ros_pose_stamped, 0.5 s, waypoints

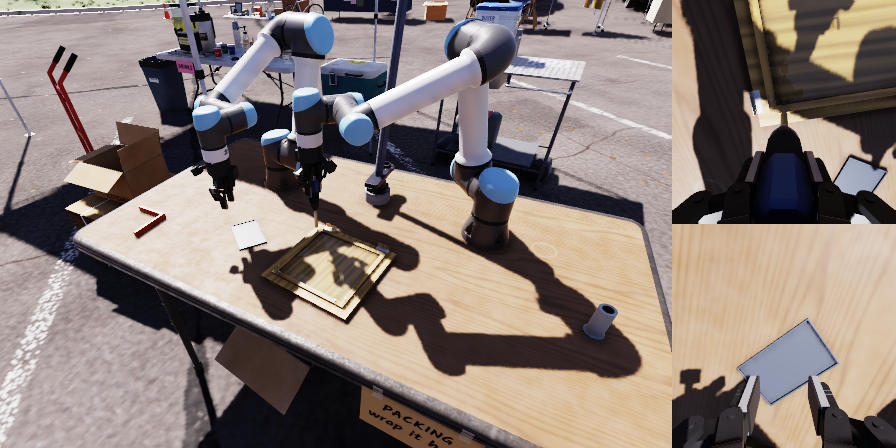R 433 -359 151, 0 0 -100, -96 -28 0, 41. L 314 -95 198, 0 1 -100, 97 -26 0, 33. Camera 1122 430 773, -70 -39 -60, -47 88 -3
right_pose: {position: {x: 0.4332, y: -0.3592, z: 0.1508}, orientation: {x: 0.800, y: -0.600, z: 0.001, w: 0.002}}
right_gripper: {position: 0.0405}
left_pose: {position: {x: 0.3145, y: -0.0950, z: 0.1983}, orientation: {x: -0.794, y: -0.608, z: -0.003, w: 0.003}}
left_gripper: {position: 0.0330}

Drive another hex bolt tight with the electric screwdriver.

right_pose: {position: {x: 0.4332, y: -0.3591, z: 0.1509}, orientation: {x: 0.800, y: -0.600, z: 0.001, w: 0.002}}
left_pose: {position: {x: 0.3154, y: -0.0908, z: 0.1918}, orientation: {x: -0.794, y: -0.608, z: -0.003, w: 0.003}}
left_gripper: {position: 0.0000}
